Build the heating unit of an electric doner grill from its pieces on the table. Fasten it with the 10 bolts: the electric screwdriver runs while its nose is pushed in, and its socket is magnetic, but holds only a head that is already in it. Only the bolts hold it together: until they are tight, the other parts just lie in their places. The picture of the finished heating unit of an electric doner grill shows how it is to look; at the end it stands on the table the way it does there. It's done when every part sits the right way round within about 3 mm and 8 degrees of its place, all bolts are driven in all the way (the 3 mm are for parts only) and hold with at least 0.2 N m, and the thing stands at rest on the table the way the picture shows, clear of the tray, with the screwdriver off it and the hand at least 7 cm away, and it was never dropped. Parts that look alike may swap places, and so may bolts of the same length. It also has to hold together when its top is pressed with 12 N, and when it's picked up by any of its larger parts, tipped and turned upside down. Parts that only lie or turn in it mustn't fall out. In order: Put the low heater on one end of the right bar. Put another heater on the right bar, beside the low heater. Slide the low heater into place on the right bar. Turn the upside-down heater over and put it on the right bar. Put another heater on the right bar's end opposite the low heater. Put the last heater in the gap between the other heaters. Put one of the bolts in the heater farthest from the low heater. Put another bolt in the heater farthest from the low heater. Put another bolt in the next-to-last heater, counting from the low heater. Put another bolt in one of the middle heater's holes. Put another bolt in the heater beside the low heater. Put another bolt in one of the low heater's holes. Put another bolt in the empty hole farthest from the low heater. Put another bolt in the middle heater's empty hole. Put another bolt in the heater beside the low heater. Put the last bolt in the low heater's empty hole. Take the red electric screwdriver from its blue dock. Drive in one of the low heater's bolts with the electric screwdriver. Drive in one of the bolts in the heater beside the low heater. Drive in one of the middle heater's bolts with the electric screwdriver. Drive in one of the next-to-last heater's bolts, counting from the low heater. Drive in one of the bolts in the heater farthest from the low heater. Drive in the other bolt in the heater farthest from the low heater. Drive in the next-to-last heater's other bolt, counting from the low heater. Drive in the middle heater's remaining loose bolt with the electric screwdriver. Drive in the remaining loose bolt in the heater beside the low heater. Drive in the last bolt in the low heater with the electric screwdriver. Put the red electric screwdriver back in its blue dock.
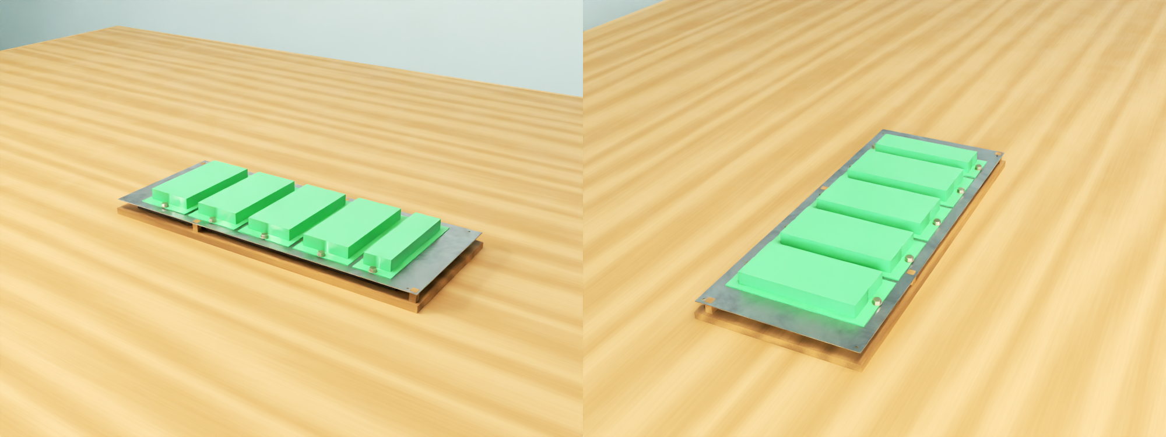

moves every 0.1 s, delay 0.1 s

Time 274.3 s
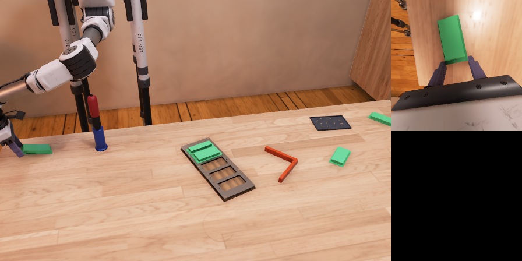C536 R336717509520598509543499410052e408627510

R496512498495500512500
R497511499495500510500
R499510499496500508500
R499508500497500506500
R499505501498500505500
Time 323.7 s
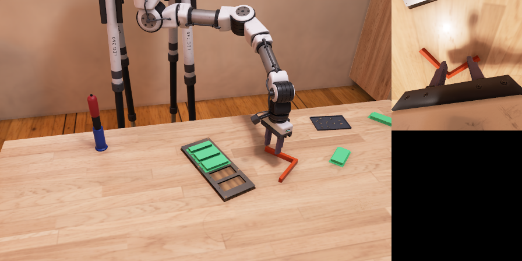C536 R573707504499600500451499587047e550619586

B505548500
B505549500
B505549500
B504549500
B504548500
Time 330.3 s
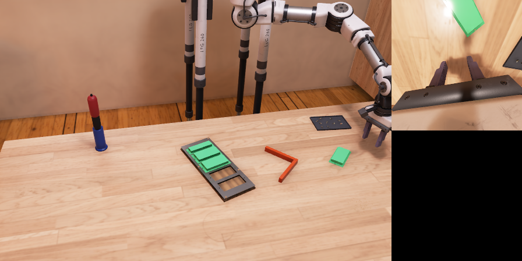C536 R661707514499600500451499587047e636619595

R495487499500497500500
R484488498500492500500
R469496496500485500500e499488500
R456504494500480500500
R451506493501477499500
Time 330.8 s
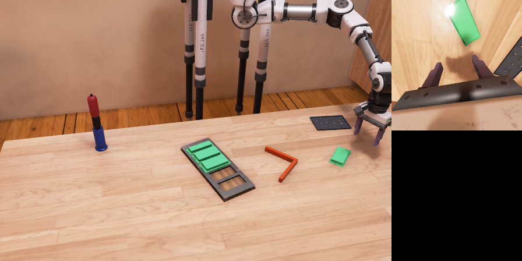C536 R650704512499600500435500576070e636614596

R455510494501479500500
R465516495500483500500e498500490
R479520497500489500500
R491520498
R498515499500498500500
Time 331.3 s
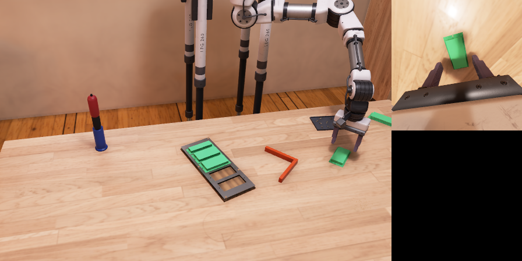C536 R635712510500600501418500558070e635615592

R500507499
R500501500
hold
hold
hold
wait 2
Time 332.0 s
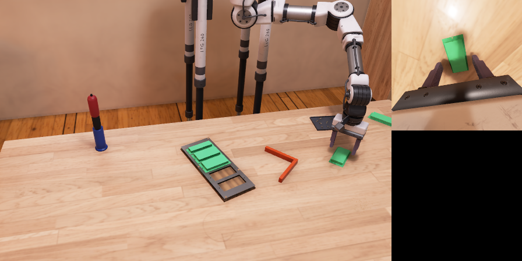C536 R635714510500600500418500557070e635616592

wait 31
R500505500500500500487
R500514501
R500520501500500501500e499511496
R501520502
R501514502
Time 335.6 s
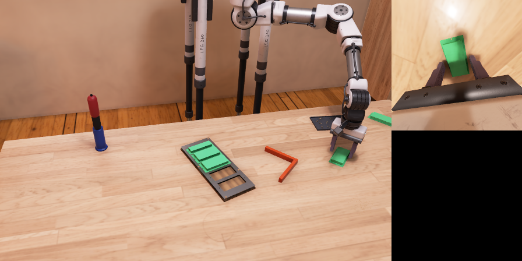C536 R635721510499600500418499557057e635620591

hold
hold
hold
R500501500500501500460
R500501500500501500460
R500500500500500500460
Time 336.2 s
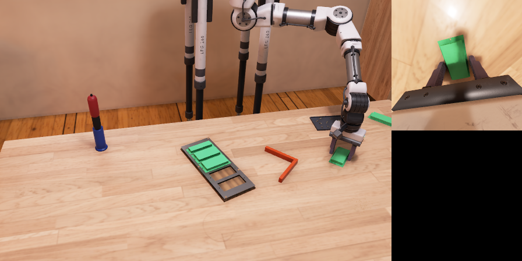C536 R635722511499600500418499558057e635621591

hold
hold
R500500500500500500460
R500500500500500500490
R500500500500500500490
R500500500500500500490
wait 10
R500503500
hold
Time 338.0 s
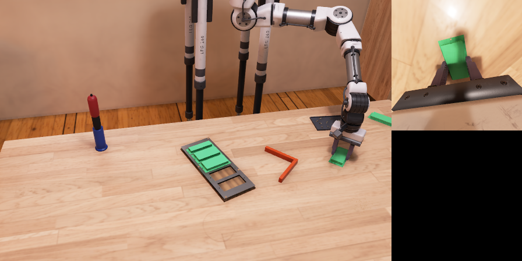C536 R635722511499600500418499557042e635621591

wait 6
R500501500
R501493500
R500483499
R491473496500501500500
R480471492500503500500e497480495
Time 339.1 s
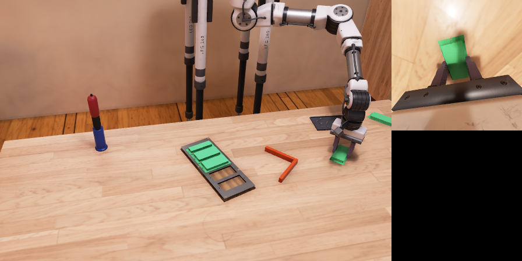C536 R634716510499600500418499558042e635618592

R465480487500505500500
R455491483500506500500
R448497482500506500500e490496475
R447496482500506500500
R446496482500506500500
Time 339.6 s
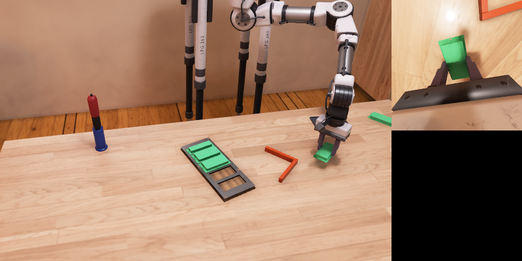C536 R612711502500600500424499565042e631613582

R447497481500506500500e486500470
R449500481500506501500
R451500481500506501500e483501469
R451500482500506500500
R450498482500507500500
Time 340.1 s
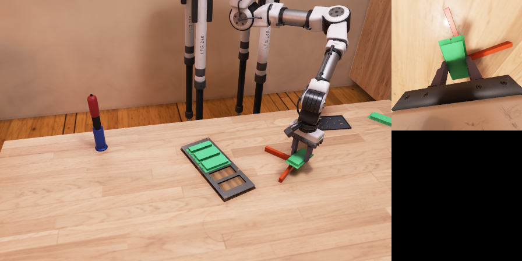C536 R586710493499600501432499573042e623614567

R449499483500507500500e477504470
R449498482500506500500
R449498482500506500500e472503469
R450497481499506500500
R450497482499506500500e469504471
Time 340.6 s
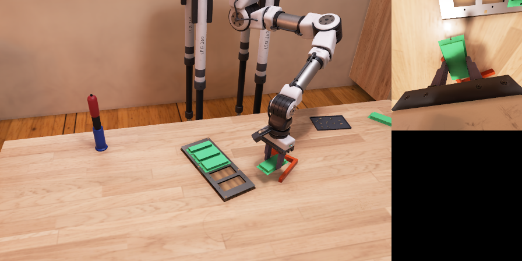C536 R560710484500600501441499580042e610616551

R450498482500506500500
R449497482500506500500e465505473
R450498482500506500500
R456504483499506500500
R465513486e470513483
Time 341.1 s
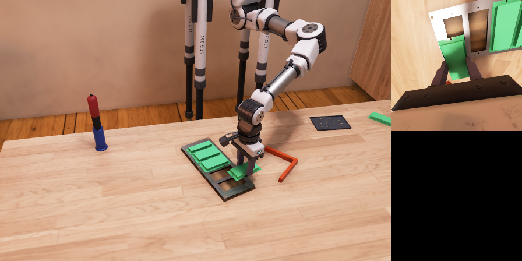C536 R535709475500600501449499586042e592620538

R480517491500502501500
R492516497500501501500
R500510500
hold
hold
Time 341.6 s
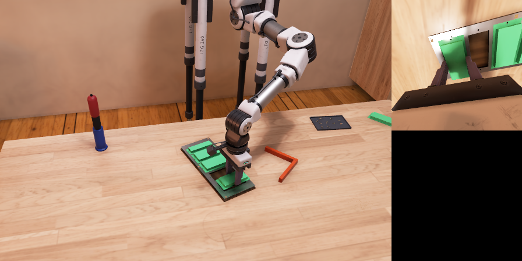C536 R530716473499600501451499587042e587625535

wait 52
R500500500500500499500
R500502500498500497500
R499504500497500495500
R498504500496500495500
R498503499497500495500
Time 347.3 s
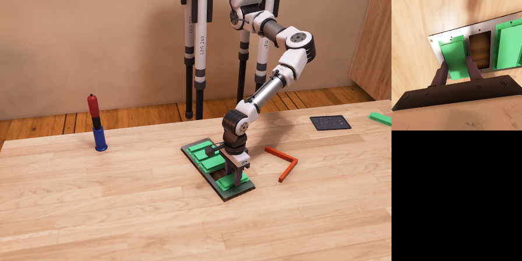C536 R530717473504600497451504587042e586624535

R499502500498500497500
R499502500
R500501501
R499500501e498496499
R498499501
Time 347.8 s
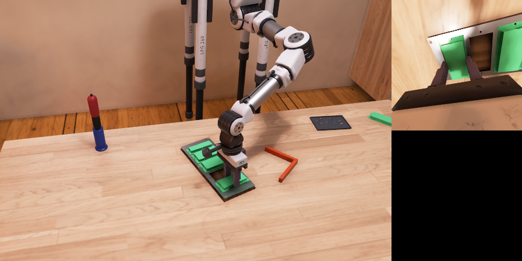C536 R530718473507600496451507587042e584624534

R497500501
R498502501501500501500
R498501501502501503500
R498501501502500504500
R499502501502500504500
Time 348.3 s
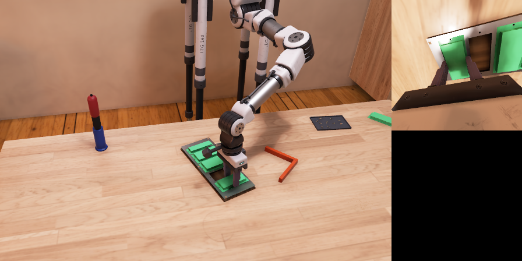C536 R529719473505600497451505587042e585624534

R499502501503500504500
R500502501503500504500
hold
R501501500
R500501500
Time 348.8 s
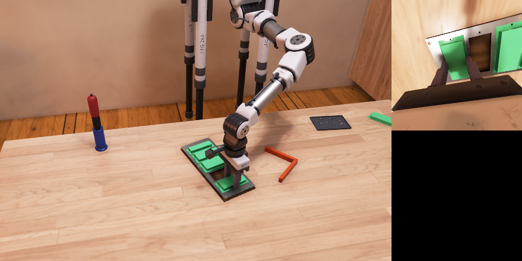C536 R529719473500600500451500587042e586626535

hold
R500502501
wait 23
R500502501500500499514
R500502501500500499505
hold
hold
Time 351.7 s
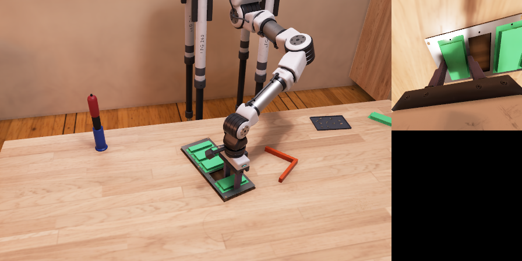C536 R529720473500600500451500587049e586626535

hold
hold
hold
R501496500
R501493500
R500491500
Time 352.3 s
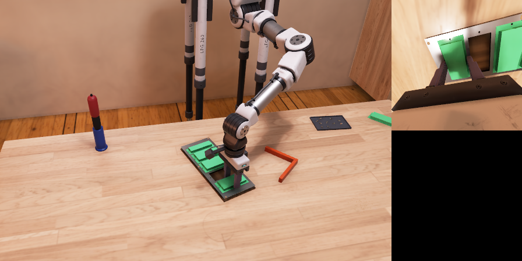C536 R530719473500600500451500587047e586626535

R500491500
hold
hold
hold
R500500500
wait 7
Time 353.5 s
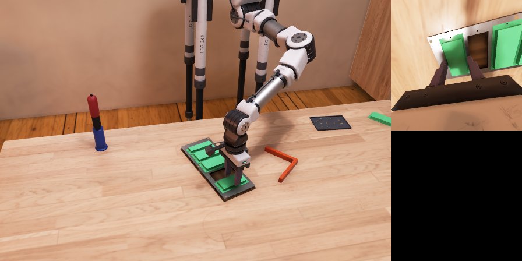C536 R530716473500600500451500587047e587624535

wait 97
R500498500
R499490500
R502480502500499500523
R512472507500496500500e515480508
R524472513500493500500
R537483520500489501500e534481521
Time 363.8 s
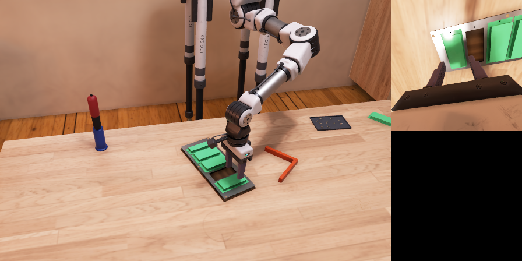C536 R534706476501600500447500585070e592618538

R546495525501486501500
R550502528501484500500
R549501528500484500500e537489531
R548500528500484500500
R548499528501484500500
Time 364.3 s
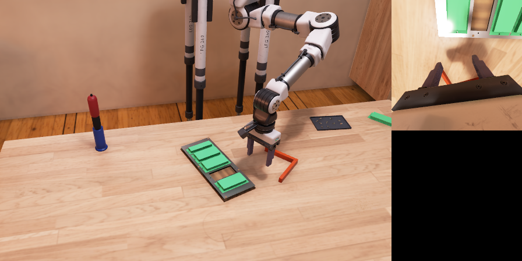C536 R558705489500600500426500568070e612612554

R548501529501484500500e529491535
R549501528500485500500
R549501528500485500500e525490538
R548501529501484500500
R549500530501484500500e520491539
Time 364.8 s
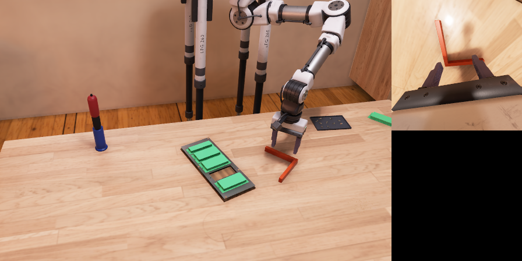C536 R583705503500600500411500545070e626607573

R550500530500485500500
R550499530500485500500e516491541
R549499529500484500500
R550500529500484500500
R551502529501484500500e509496538
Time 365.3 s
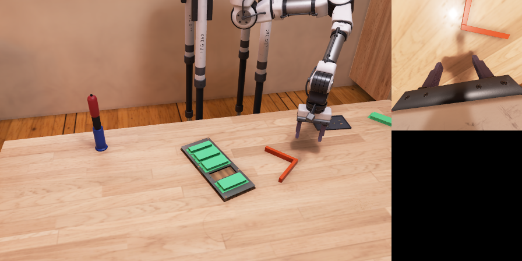C536 R608705518499600500402499519070e634604594

R552503529501485499500
R551503529500485499500
R550503529500484500500e504499533
R548502528500484500500
R549502527500485500500
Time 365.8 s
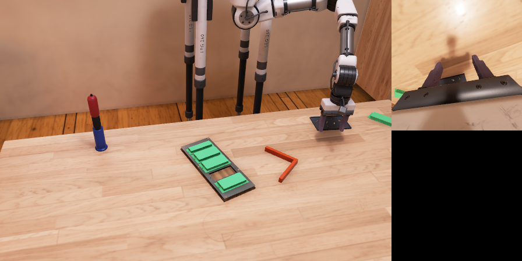C536 R634707533500600500400500491070e637603612

R549502528500485500500e501503526
R550501529500484500500
R549500530500484500500
R549500530501484500500e499503519
R549499529501485499500
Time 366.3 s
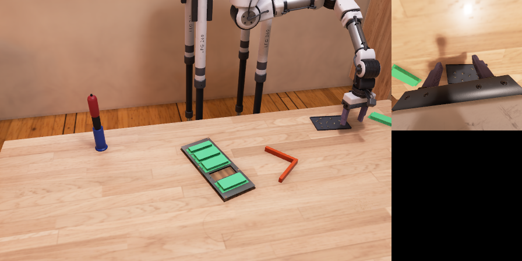C536 R659707548499600500407499464070e637605624

R548499527500485499500
R547500528500484500500e500508512
R547501528500484500500
R548501527500484500500
R548500526500485500500e502512502
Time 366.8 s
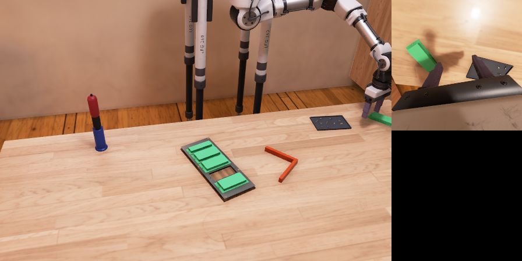C536 R683707562499600500420499440070e637610630

R546501526500485499500
R540507524501487499500
R531515520500490499500
R519518511500494499500
R508518504
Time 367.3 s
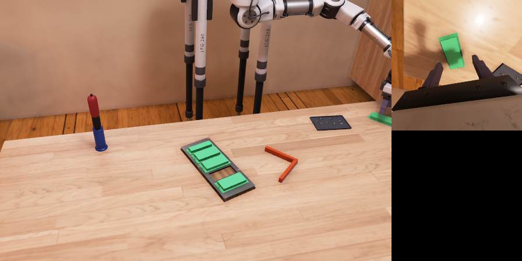C536 R701711573499600500434499425070e638619628

R502512500
hold
R500500500500500500500
hold
hold
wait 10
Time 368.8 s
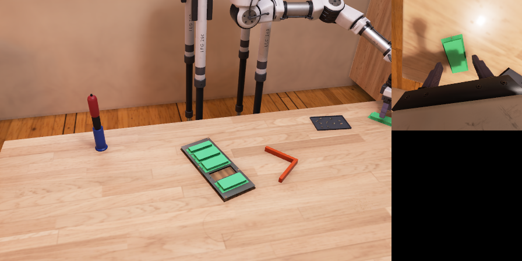C536 R702714573500600500434500425070e638621627

hold
hold
hold
hold
hold
hold
R500499500
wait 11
R500501500500500500487
R500508501
R500516501
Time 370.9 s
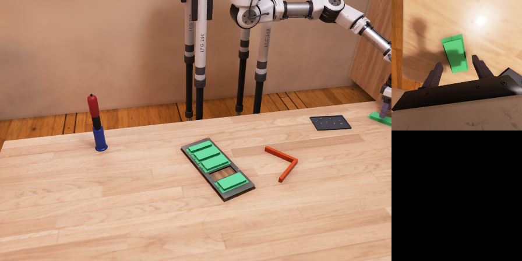C536 R702715573500600500434500425070e638621627

R500520501
R500517501
R500510501
hold
R500500500
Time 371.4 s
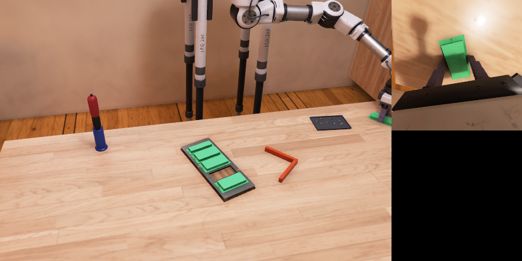C536 R702722573500600500434500425057e638626627

R500500499500500500460
R500500500500500500460
R500500500500500500460
hold
R500500500500500500460
R500500500500500500490
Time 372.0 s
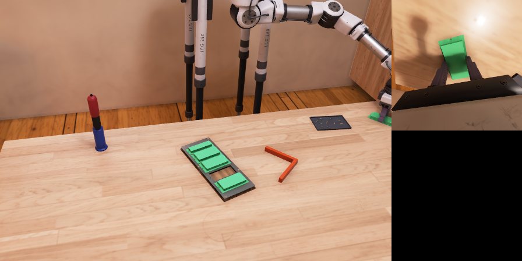C536 R702722573500600500434500425042e638626627

R500500500500500500490
R500500500500500500490
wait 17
R500496500
R499487500
R495477498500501500500e500480506
R483470492500504500500
R469473485500509500500
R457484480500513500500
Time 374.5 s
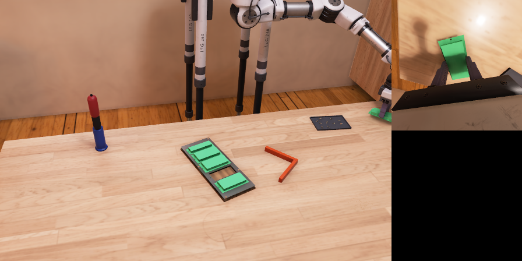C536 R697713571500600500431500427042e638616631

R452495477500515501500e498482505
R451500476500515501500
R451499475500516500500
R450497475500516500500e499488495
R450495476500516501500
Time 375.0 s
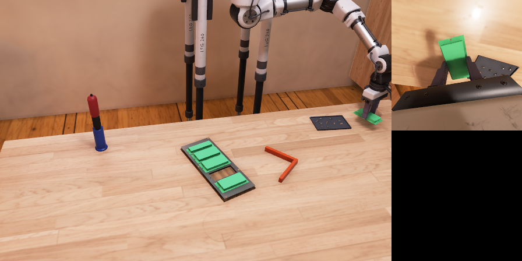C536 R673710560500600500415500448042e637609631

R450497477500515501500e500488490
R451498478500515500500
R451500475500515500500
R451500473500516501500e501497479
R451500473500516501500
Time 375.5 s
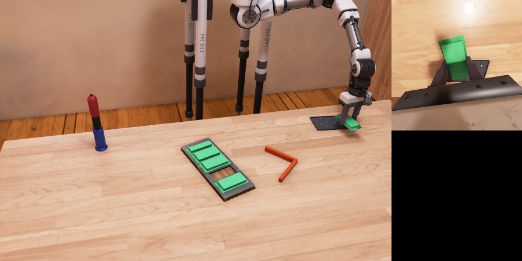C536 R648709547500600500404500473042e637605624

R450500475500516500500
R448500477500515500500e500498473
R447500476500515500500
R448500475500516500500e498500466
R448500473500516501500
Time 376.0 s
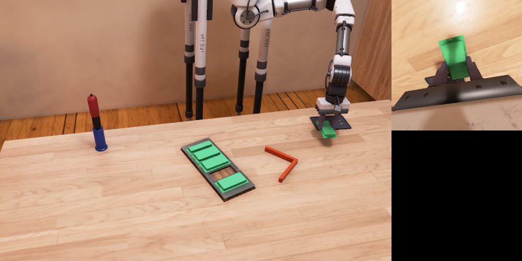C536 R622710535500600500400500500042e637605609

R448498472500516501500e495503460
R448498472500515501500
R448500475499515500500e491504458
R449501477499516500500
R450499476500516500500
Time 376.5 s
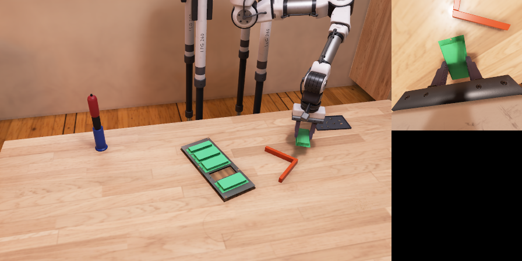C536 R595710521500600500404500527042e633607589

R451496475500516500500e483505458
R451496475500515500500
R450498475500515500500e478505458
R449500474500515501500
R449500473499516501500e472509457
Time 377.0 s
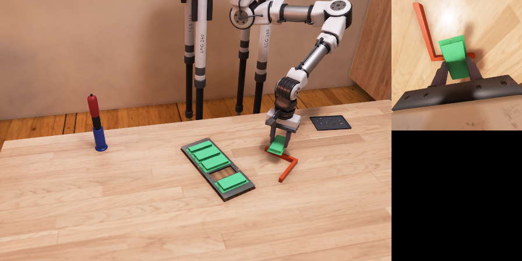C536 R570709509500600501415500553042e623611567

R449499475499516500500
R448498476499516500500
R446498476500516500500e464508462
R445498475500515500500
R445499475500515500500e458508466
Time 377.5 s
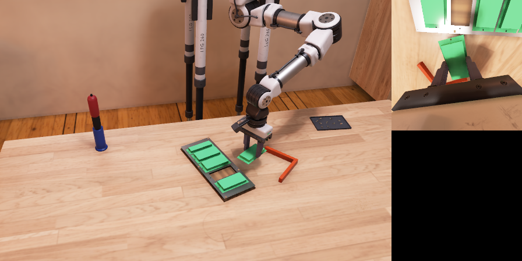C536 R543708496500600501433500574042e606615547

R450502477500515500500
R459507480499513500500
R470513486499509501500e473512484
R485518492499505500500
R496516497500502500500
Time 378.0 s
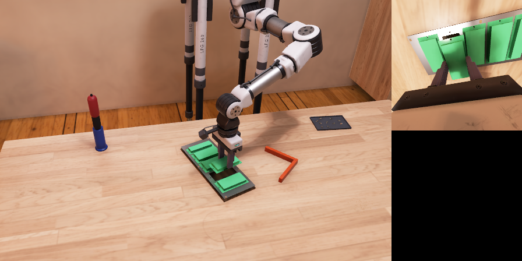C536 R522713486500600500450500587042e590622537

hold
R501503501
hold
hold
R500499500
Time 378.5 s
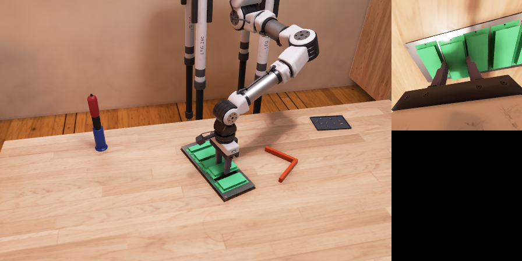C536 R522716486500600500451500587042e589623536

hold
hold
hold
hold
hold
hold
hold
hold
hold
hold
hold
hold
hold
hold
hold
hold
R500501500
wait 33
R501500500499500499500
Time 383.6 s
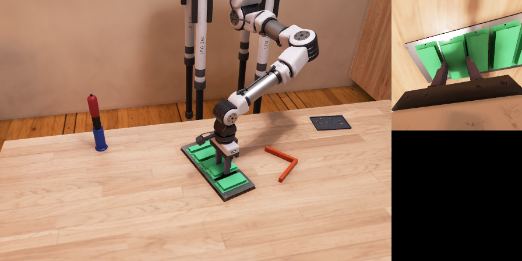C536 R522716486500600500451500587042e589623536

R502502499498500497500
R502503498497500496500
R500503498497500495500
R500503499497500496500
R499503500
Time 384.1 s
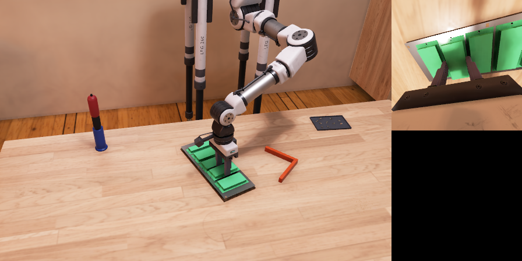C536 R523718485507600496451507587042e587622535

hold
R499500500
R499499501
R498499501
R498499500501500501500
R499500500502500503500
